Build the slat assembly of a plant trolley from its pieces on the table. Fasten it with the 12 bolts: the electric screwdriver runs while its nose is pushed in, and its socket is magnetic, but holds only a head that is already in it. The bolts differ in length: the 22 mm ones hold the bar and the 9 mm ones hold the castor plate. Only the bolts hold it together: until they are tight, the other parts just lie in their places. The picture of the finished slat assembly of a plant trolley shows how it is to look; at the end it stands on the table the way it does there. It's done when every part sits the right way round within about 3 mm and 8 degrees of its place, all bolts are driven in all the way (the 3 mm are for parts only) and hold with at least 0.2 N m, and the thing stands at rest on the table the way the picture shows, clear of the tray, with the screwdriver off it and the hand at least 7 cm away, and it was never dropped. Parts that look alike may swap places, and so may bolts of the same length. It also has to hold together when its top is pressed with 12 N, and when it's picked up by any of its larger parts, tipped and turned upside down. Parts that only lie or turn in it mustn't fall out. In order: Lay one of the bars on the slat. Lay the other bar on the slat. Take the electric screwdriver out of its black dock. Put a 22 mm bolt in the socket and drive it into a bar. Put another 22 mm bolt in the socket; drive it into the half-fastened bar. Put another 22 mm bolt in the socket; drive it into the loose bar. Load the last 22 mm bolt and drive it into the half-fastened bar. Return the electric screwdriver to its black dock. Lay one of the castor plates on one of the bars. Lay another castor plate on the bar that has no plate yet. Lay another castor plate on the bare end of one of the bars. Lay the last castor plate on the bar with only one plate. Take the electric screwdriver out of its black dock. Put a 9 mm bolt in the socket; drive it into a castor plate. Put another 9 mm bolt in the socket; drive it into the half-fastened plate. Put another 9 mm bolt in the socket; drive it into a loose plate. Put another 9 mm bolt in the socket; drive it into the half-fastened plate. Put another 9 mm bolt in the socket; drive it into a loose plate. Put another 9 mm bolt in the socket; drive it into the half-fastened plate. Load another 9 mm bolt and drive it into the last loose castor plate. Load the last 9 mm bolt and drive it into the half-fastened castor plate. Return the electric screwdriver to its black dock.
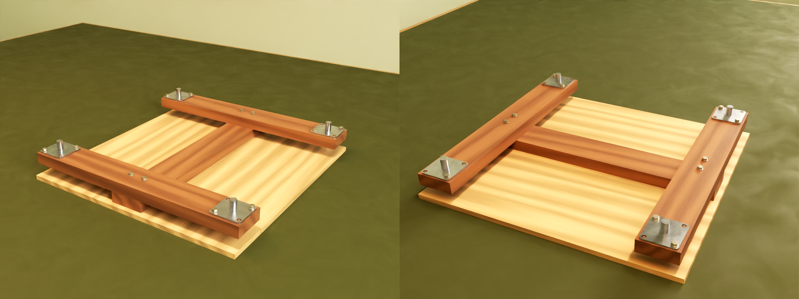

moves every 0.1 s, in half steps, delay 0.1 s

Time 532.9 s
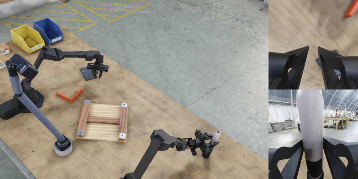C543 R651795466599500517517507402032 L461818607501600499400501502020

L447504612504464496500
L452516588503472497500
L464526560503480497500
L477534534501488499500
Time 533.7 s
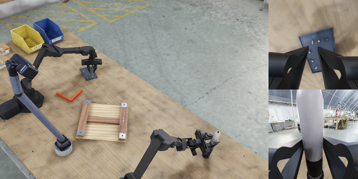C543 R651795466599500517517507402032 L449827630502600500403502477020

hold
hold
hold
hold
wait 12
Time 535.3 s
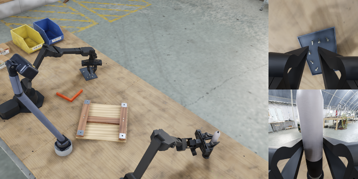C543 R651795466599500517517507402032 L449828630502600500403501477020

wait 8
L503488503501498499489
L507486502503498497500
L510488499
L511496497501500496500
L510504496
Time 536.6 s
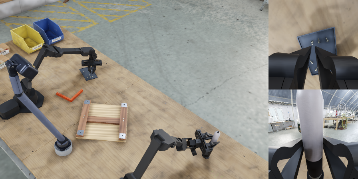C543 R651795466599500517517507402032 L449828630501600500403501476009

L510514496500500497500
L509520497
L509520497
L507516499501500499500
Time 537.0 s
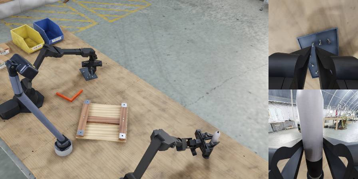C543 R651795466599500517517507402032 L449832630502600499403502476009

L506512497
L506506497501500499491
L504502499
L504502499500500500500
